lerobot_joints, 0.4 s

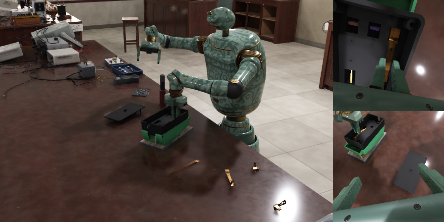R joints 92 65 -58 116 123 -73 -1, 524 -186 307, 38 66 -64, 91 -37 16, 110. L joints 87 43 -74 95 119 -119 -58, 547 232 102, 0 1 -100, -51 86 1, 13. Torso joints 229. Base. Camera 1318 1799 843, -39 -84 -37, -91 42 -1
{"right_j1.pos": 91.7, "right_j2.pos": 64.9, "right_j3.pos": -57.7, "right_j4.pos": 116.5, "right_j5.pos": 123.5, "right_j6.pos": -73.5, "right_j7.pos": -0.5, "right_grip.pos": 100, "left_j1.pos": 86.9, "left_j2.pos": 42.6, "left_j3.pos": -73.8, "left_j4.pos": 95.0, "left_j5.pos": 118.7, "left_j6.pos": -119.1, "left_j7.pos": -58.5, "left_grip.pos": 12, "t1.pos": 229.0, "forward.pos": 0.0, "left.pos": 0.0, "turn_left.pos": 0.0}

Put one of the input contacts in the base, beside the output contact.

{"right_j1.pos": 91.7, "right_j2.pos": 64.9, "right_j3.pos": -57.7, "right_j4.pos": 116.5, "right_j5.pos": 123.4, "right_j6.pos": -73.5, "right_j7.pos": -0.4, "right_grip.pos": 100, "left_j1.pos": 92.9, "left_j2.pos": 45.3, "left_j3.pos": -74.6, "left_j4.pos": 97.4, "left_j5.pos": 125.9, "left_j6.pos": -123.0, "left_j7.pos": -54.7, "left_grip.pos": 12, "t1.pos": 229.1, "forward.pos": 0.1, "left.pos": 0.0, "turn_left.pos": 0.0}
